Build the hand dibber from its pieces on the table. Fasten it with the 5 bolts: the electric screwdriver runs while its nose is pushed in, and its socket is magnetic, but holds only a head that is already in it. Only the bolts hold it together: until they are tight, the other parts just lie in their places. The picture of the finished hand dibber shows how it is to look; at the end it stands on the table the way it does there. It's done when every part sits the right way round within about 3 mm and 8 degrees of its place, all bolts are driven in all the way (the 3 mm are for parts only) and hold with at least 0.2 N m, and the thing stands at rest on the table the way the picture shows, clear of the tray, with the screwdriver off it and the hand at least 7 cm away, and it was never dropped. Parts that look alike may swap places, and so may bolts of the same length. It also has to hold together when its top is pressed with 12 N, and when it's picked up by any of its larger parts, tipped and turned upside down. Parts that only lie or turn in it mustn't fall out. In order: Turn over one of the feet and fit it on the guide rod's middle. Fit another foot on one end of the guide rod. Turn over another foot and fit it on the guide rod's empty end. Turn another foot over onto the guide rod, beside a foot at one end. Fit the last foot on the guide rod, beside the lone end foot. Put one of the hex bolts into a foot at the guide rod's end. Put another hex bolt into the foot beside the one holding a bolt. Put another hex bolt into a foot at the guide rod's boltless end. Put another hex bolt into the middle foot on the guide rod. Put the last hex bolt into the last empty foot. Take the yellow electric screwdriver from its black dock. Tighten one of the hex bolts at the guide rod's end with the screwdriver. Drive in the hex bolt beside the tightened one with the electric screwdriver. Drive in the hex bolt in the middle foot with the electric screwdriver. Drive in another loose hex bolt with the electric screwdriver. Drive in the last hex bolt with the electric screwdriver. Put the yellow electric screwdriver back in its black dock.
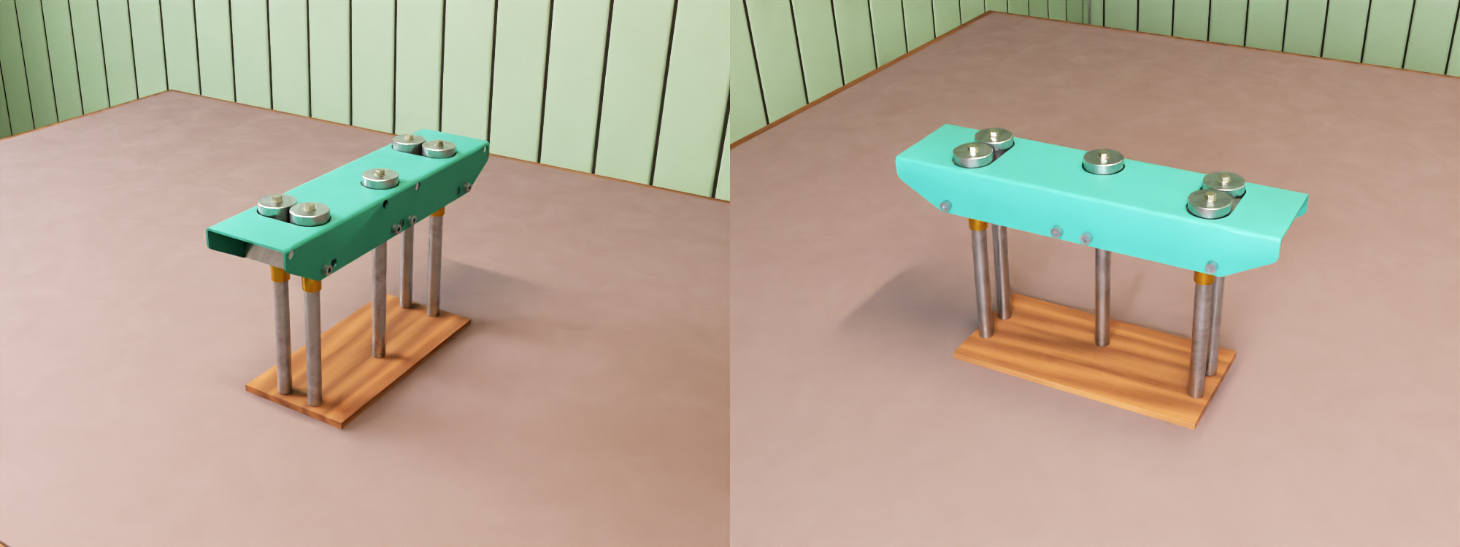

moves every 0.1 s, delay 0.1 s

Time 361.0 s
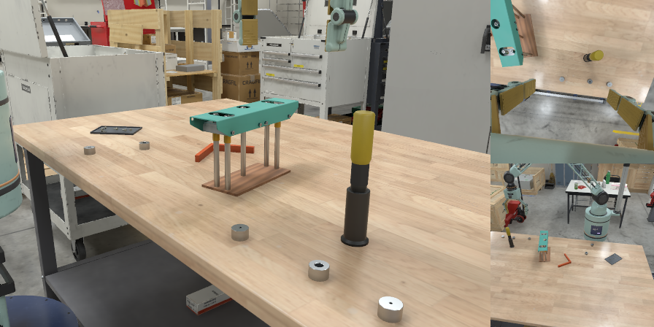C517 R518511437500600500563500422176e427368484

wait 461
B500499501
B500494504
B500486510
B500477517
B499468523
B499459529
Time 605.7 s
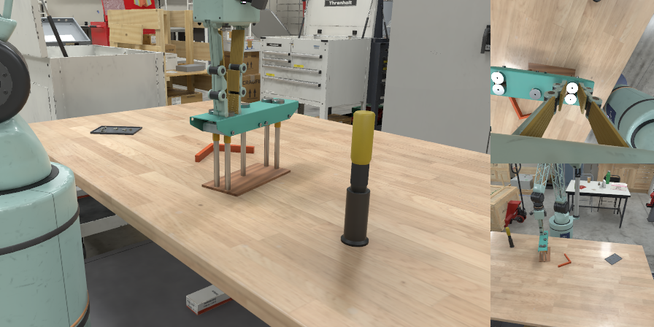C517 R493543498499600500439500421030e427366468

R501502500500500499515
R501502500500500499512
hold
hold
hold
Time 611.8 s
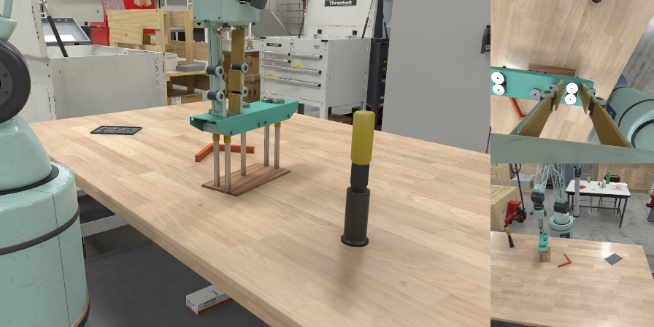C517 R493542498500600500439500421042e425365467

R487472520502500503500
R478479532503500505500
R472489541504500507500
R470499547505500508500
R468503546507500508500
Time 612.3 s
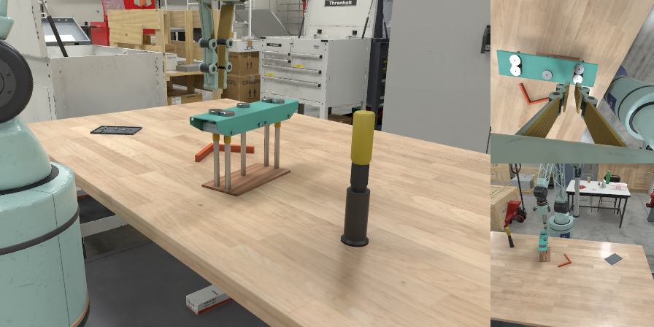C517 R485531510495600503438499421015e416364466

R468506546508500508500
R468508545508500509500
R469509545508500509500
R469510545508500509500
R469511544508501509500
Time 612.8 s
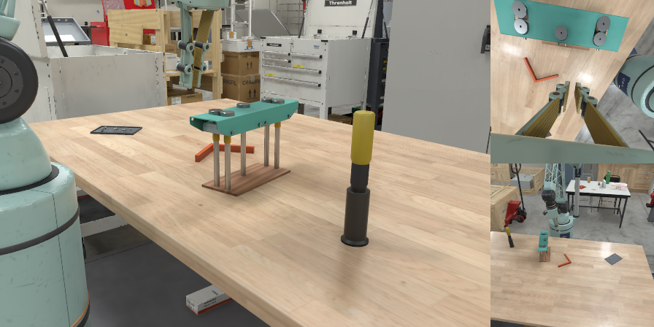C517 R469534534484598511439499421015e419365474

R470513544508501508500
R469513543508500508500
R468514544508500508500
R469515544508501509500
R469515544508501509500
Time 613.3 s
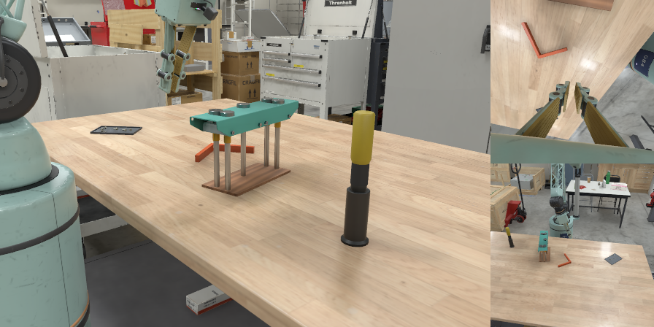C517 R453540558473594520439499421015e425368488

R470515544508501508500
R470516544508500508500
R471517544508500508500
R471518544508501508500
R470518543507501507500
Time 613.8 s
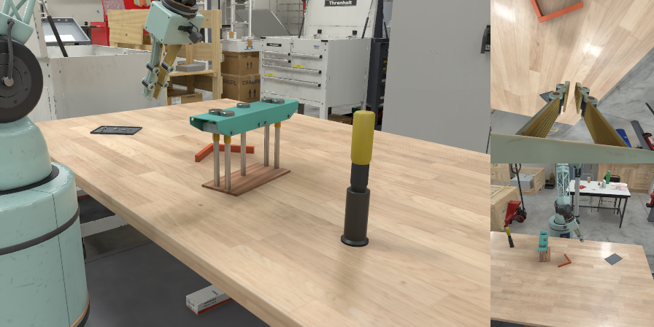C517 R438549581462588528439499421015e431375506

R470518543507501507500
R470518543507501508500
R472519542508501508500
R472520543508501507500
R472520542507501507500
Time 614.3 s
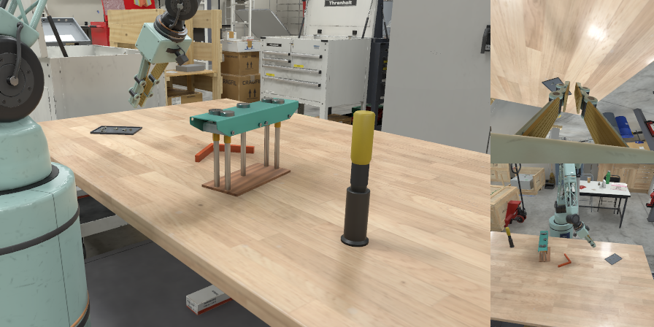C517 R423558604452580535439499421015e435386527

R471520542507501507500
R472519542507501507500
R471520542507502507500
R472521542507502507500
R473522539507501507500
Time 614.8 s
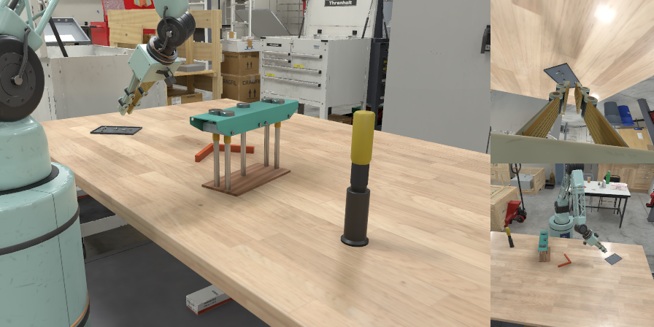C517 R408569627444571542439499421015e436400549

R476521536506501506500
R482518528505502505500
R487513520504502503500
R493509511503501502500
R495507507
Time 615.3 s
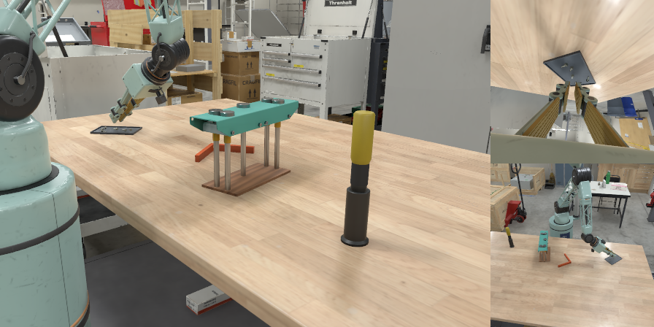C517 R397578643439563547438499421015e435414565

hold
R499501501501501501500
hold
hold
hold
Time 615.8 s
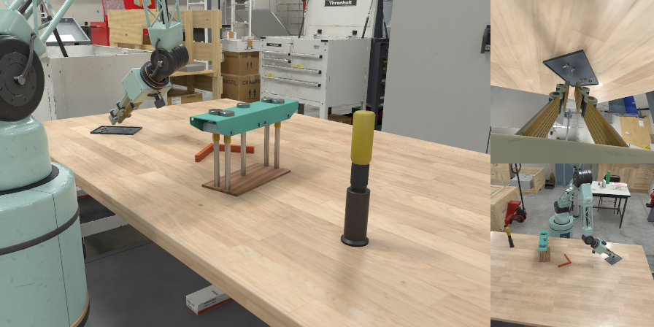C517 R396580645438561549438500422015e435417568

hold
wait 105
R504498497500502500500
R509495494500504500500
R515494490500505500500
R517496488500506500500
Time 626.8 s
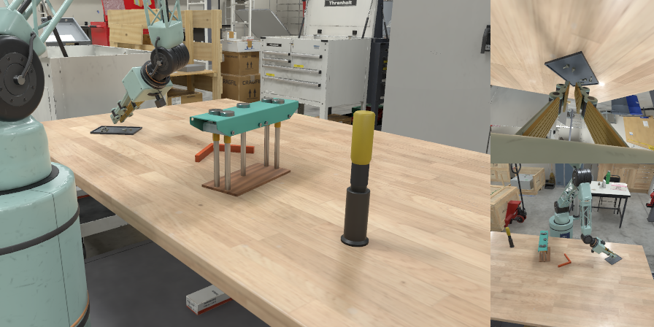C517 R399579643440561552435500424015e435415566

R515500490500506500500
R510504493500504499500
R505507498
R502506499500501500500
R501504500
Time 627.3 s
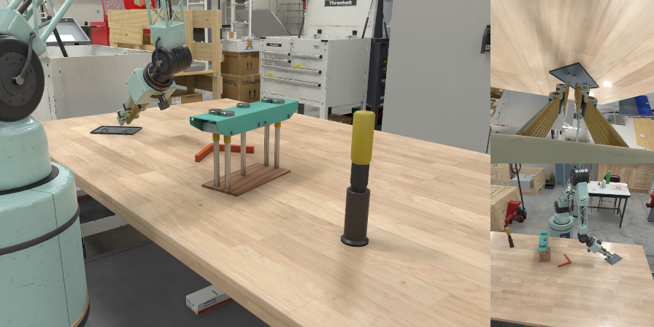C517 R404580640444561556430501429015e439414563

hold
hold
hold
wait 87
R499503499500502500500
R499505499500504500500
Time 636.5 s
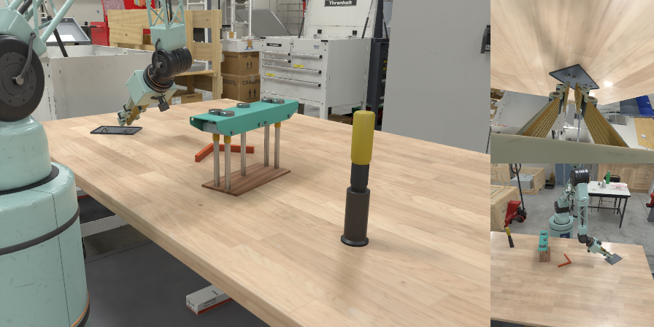C517 R404581640444561556429500429015e439415564

R499506499
R500505500
R500505500
R500505500
R500504500
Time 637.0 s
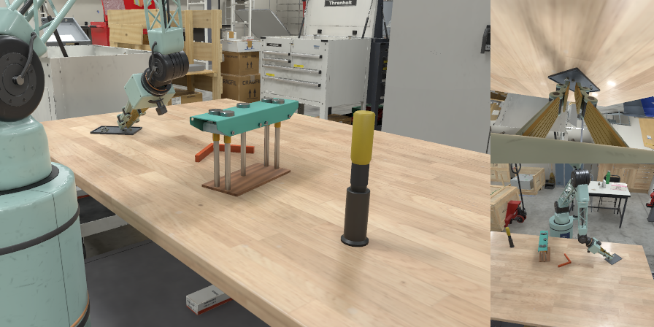C517 R404583639446561558427500432015e439417566

R500503500
R500500500
hold
hold
hold
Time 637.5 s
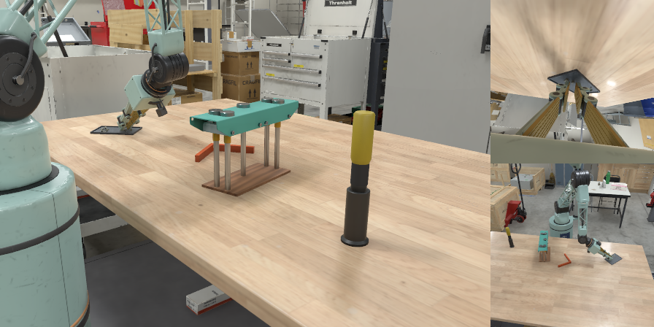C517 R404584639446561558427500432015e439417566

hold
hold
hold
R500501500
R500502500
R500503500
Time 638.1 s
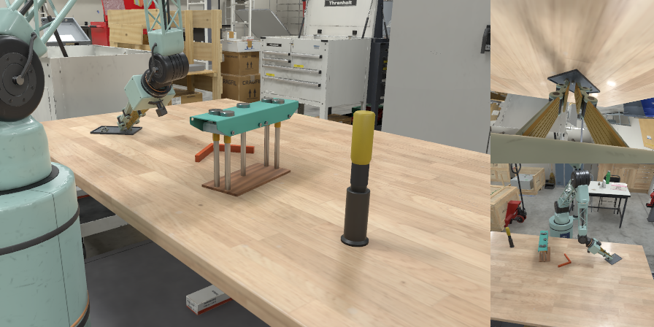C517 R404584639446561558427500432015e439417566

R500503500
R500500500
hold
hold
hold
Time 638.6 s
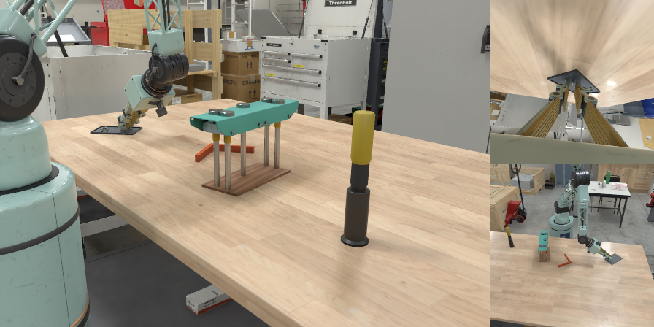C517 R404584639446561558427500432015e439417566

hold
hold
hold
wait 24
R501500499
R501500498
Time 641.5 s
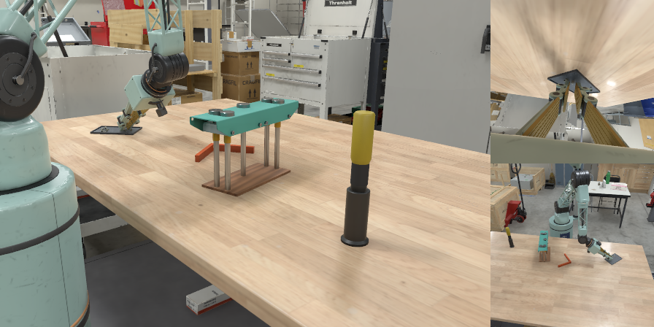C517 R404584639446561558427500432015e439417566

hold
R500501500
R500501500499500500485
hold
hold
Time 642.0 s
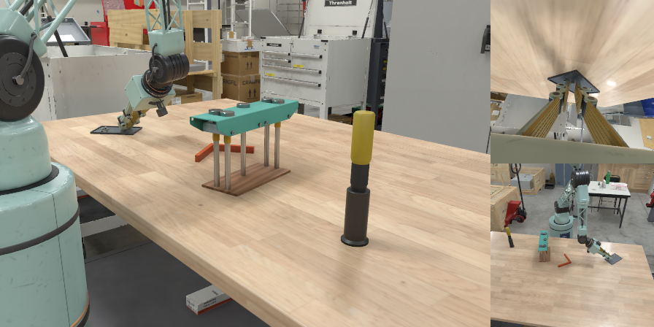C517 R404584639446561558427500432015e440417566

hold
hold
hold
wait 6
R500500500500500500515
hold
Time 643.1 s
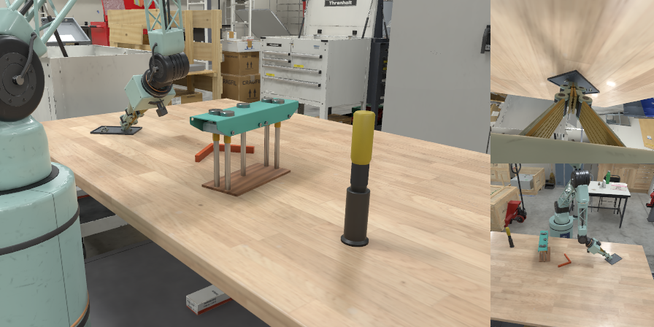C517 R404584639446561558427500432000e440417566

hold
hold
hold
hold
hold
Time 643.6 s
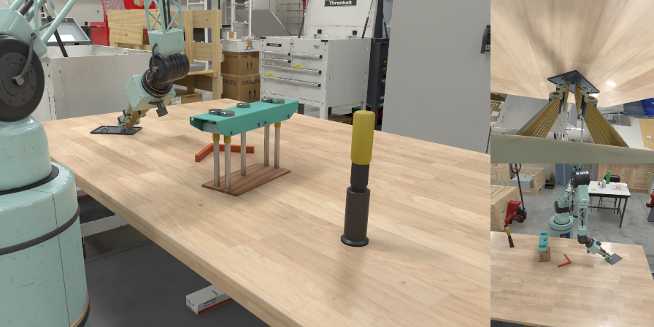C517 R404584639446561558427500432015e440417566

hold
hold
hold
hold
hold
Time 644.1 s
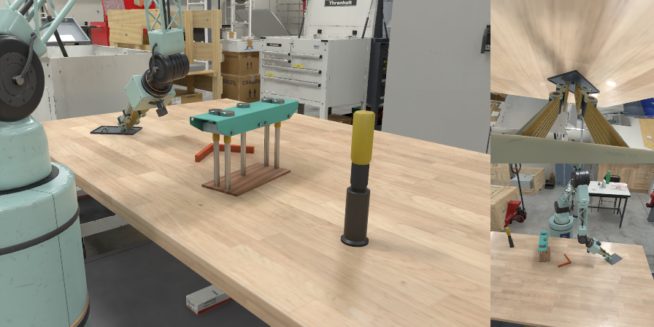C517 R404584639446561558427500432015e440417566

hold
R500499500
R500494500
R500489500
R500487500
R500490500500499500500
R500496500
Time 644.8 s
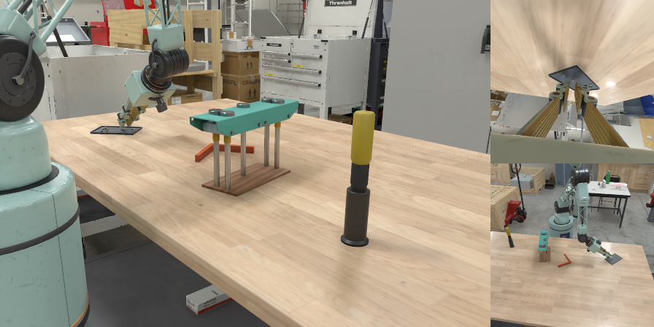C517 R404581639446562558427500432015e438414563

hold
R500501501501499500500
hold
hold
hold
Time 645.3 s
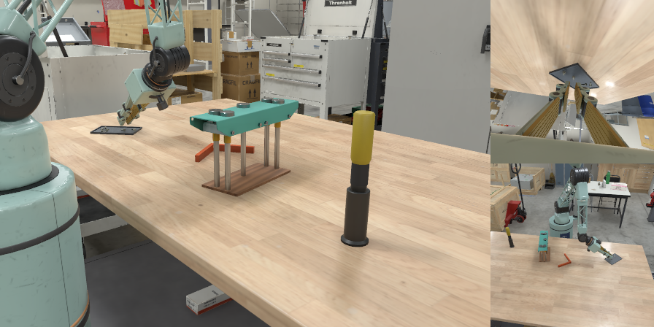C517 R404580639446561557428501431015e439414563

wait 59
R500501500
R499502501500499500500
R498504501500498500500
R498505502499497500500
R498506502500497500500
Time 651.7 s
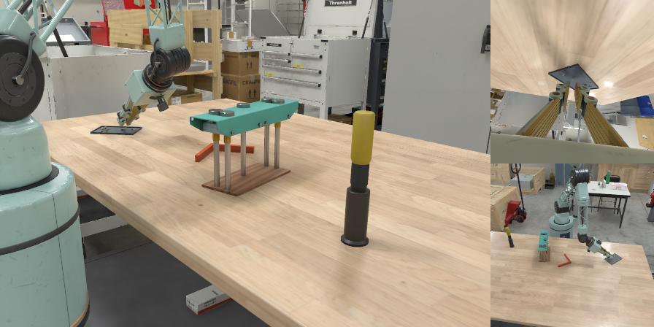C517 R404581639444561556429500430015e439415564

R498506502500497500500
R498505501500497500500
R499504501
R500504501
R500504500
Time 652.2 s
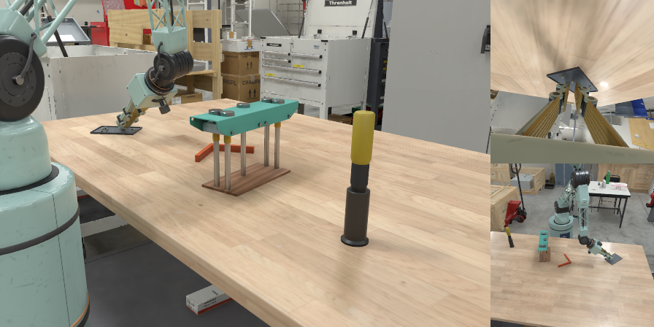C517 R403583640442561553432500426015e440417566

R500504500
R500503500
R500502500
R500502500
hold
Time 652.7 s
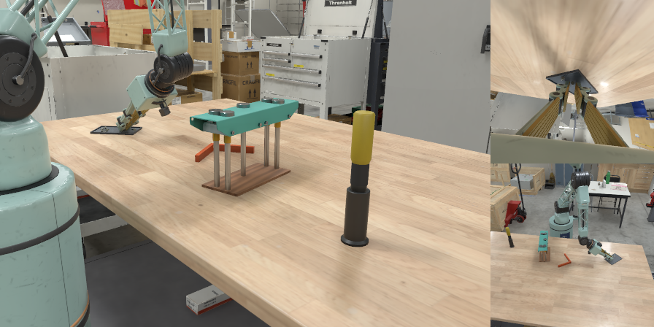C517 R403585640442561554432500426015e440419567

R500500500
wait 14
R500500500500500500485
hold
hold
hold
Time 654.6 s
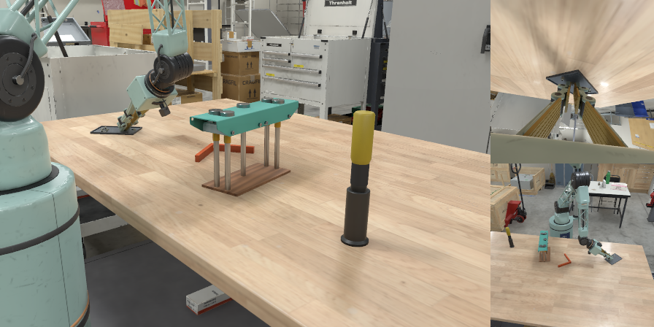C517 R403585640442561554432500426008e440419567

hold
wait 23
R501494499
R503485497499500499500
R513477490497498497500
R525472481494497493500
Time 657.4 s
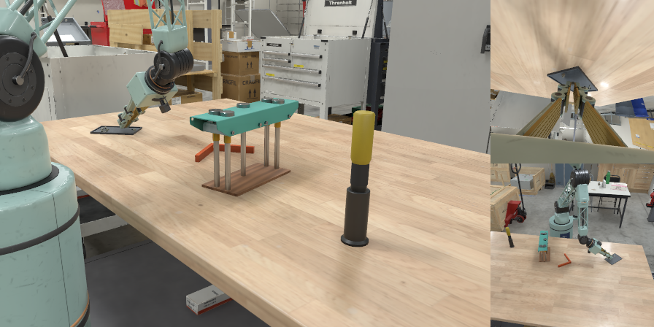C517 R404581639443562553432500426008e440416565

R534471474492496491500
R537471470490496490500
R538473469489496489500
R539472468489496488500
R539474467490496487500
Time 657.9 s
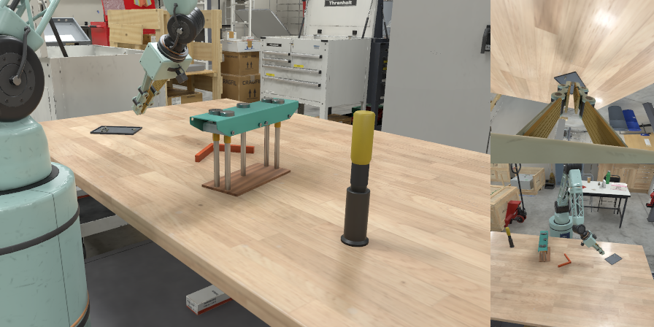C517 R422566624450577541437500423008e439398544

R539475467490495487500
R539476468489495487500
R541476467489496487500
R541476466489496486500
R541477466490496486500
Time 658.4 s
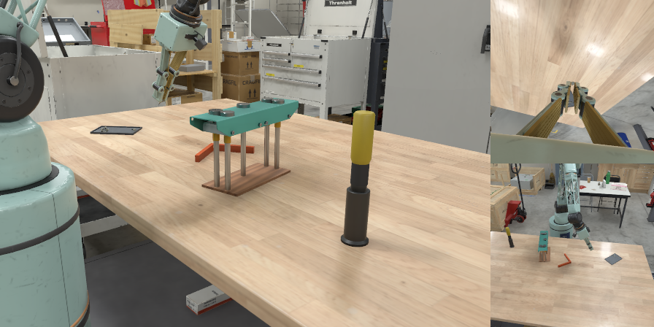C517 R442553606466591525442501418008e434384525

R541478466489496485500
R541479466489496485500
R539480466489496485500
R540481466490496485500
R541482465490496484500
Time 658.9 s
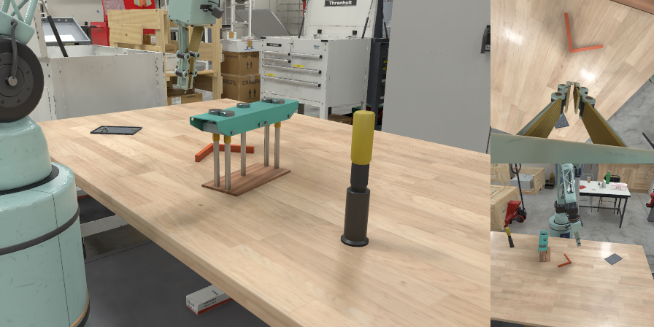C517 R463542588486599509448501414008e429376510

R542482464490496484500
R542483464490496484500
R542484463490496484500
R541486463490496483500
R542487462491496483500
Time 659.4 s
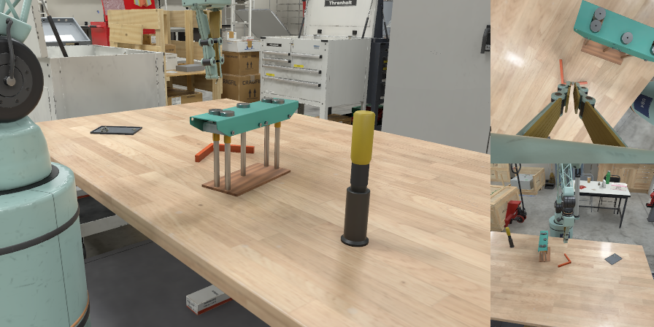C517 R484533569510599495455501411008e425372500

R543490462491496482500
R543494461491496483500
R540500465492496483500
R535506468493497485500
R526510476495498488500
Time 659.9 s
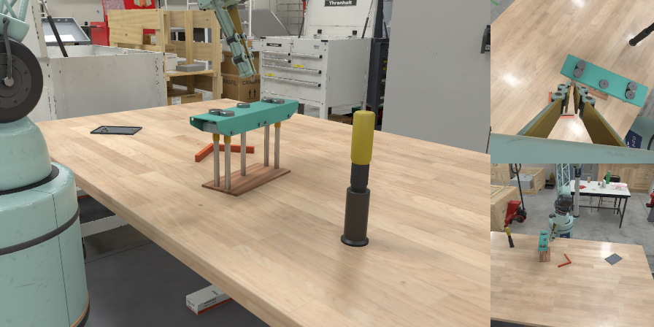C517 R505530549536592485462500408008e423370494

R517513484496498492500
R509512492497499495500
R505510497
R501507498499500498500
R500505498
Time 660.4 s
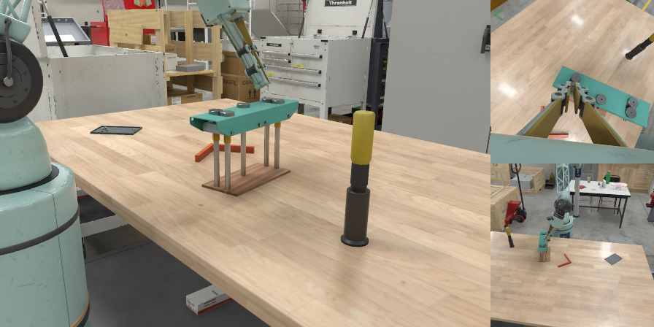C517 R512536543545587481463499407008e427372498

R500504499
R501503500
hold
hold
hold
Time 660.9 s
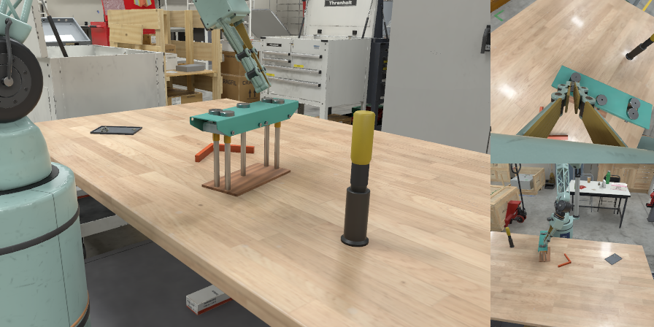C517 R512537543546587482464499407008e428372499

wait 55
R500501500
R500503500
R499504501
R499505501
R499505500
R500504500
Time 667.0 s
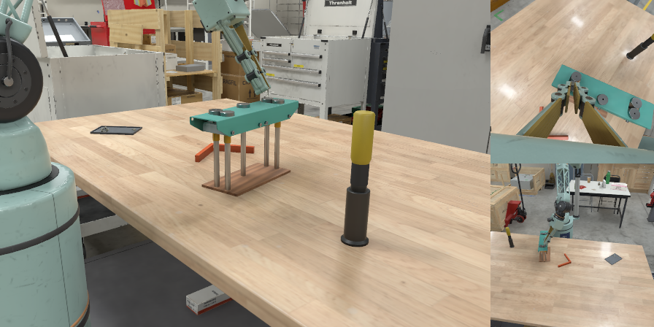C517 R512539543546587482464499407008e428373500

R500502500
hold
R501501501
R500500501
hold
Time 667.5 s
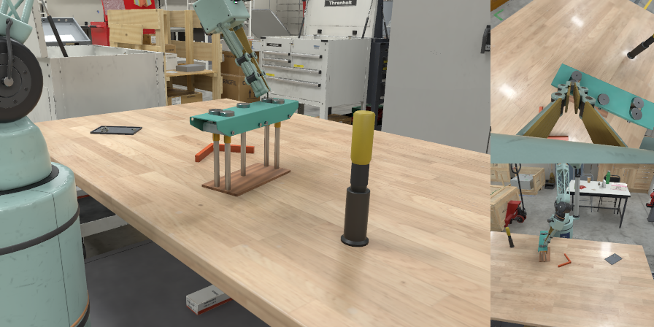C517 R512540543546587482464499407008e429373501

R499501500
R499501499
hold
R500501498
hold
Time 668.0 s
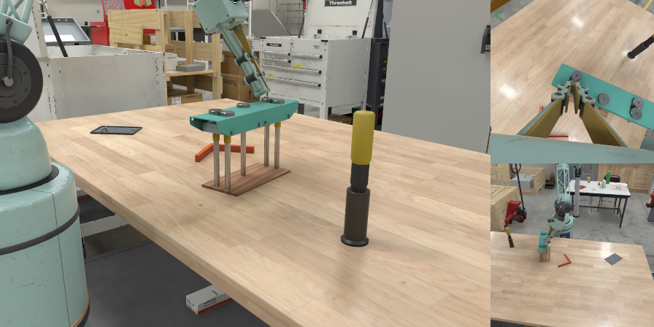C517 R511540543546587482464500407008e429373501

R501501499
R501500500
hold
R500500501
hold
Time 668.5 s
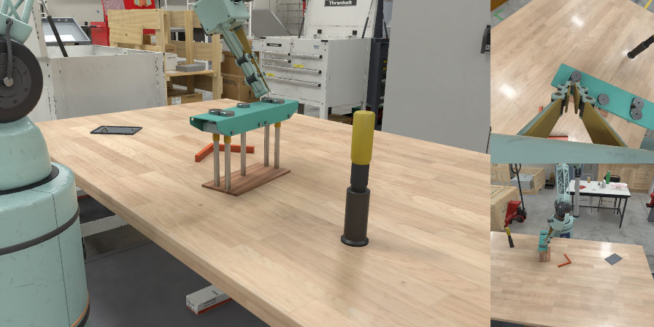C517 R512540543545587482464499407008e429373501

hold
R500501500
R500502500
R500502500
R500502500
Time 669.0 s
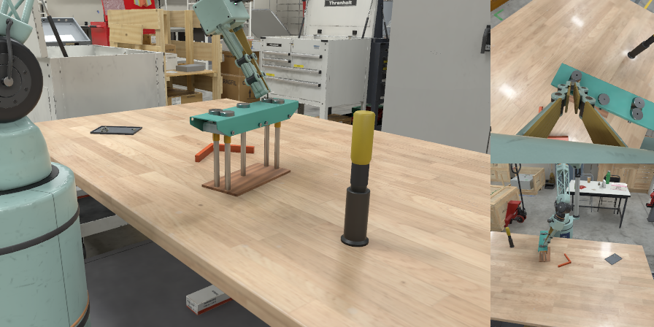C517 R512541543546587482464500407008e429373501

R500502500
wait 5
R500500500500500500515
R500500500500500500508
hold
hold
hold
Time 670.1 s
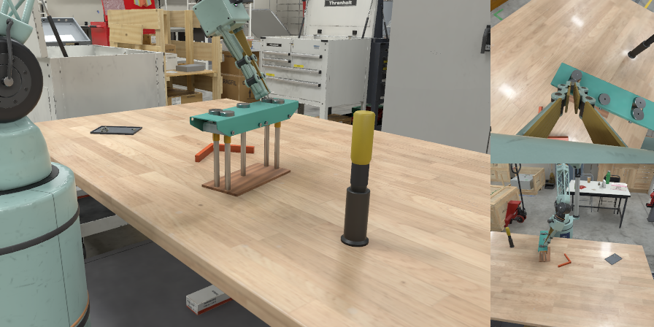C517 R512541543546587482464499407008e430373502

hold
hold
hold
hold
hold
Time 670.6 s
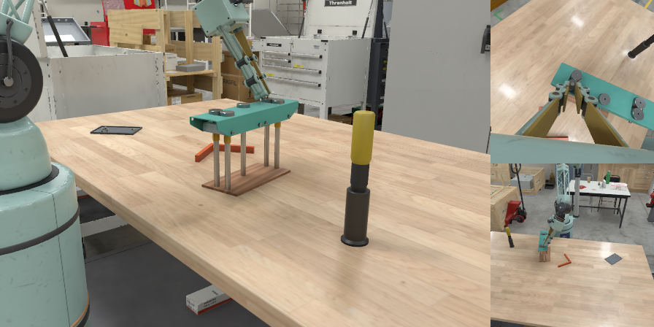C517 R512541543546587482464499407016e430373502

hold
hold
hold
hold
hold
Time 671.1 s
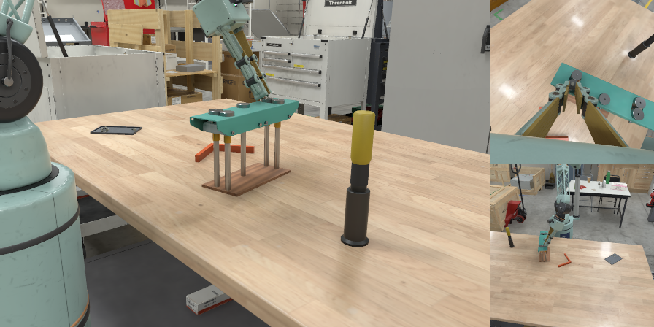C517 R512541543546587482464499407016e430373502

hold
hold
hold
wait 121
R500498500500500500496
R500490500
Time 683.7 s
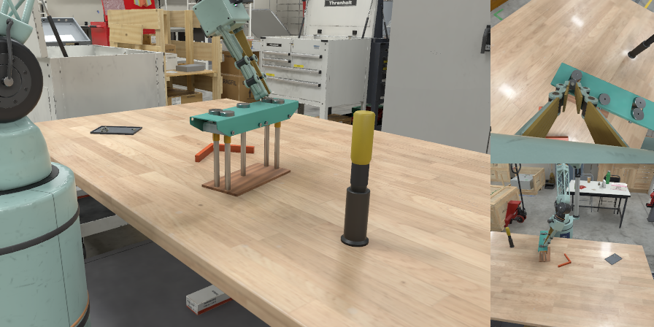C517 R512541543546587482464499407016e430373502

R497481502501499501500
R486474509502497504507
R475474518502494507500
R465482527503491510500
R459493531503489513500
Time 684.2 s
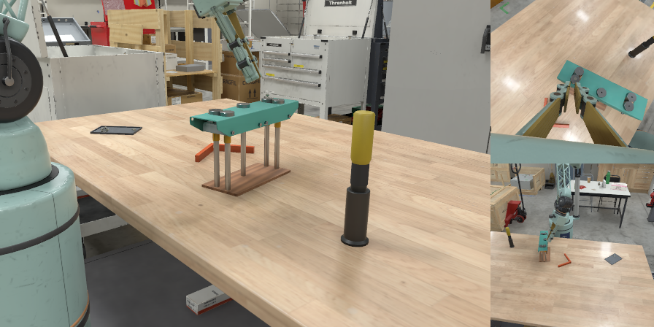C517 R504531548541590487470500405012e423370494

R456501533503489515500
R456506534503489516500
R456509533503488516500
R456511533502488516500
R456512534502488517500
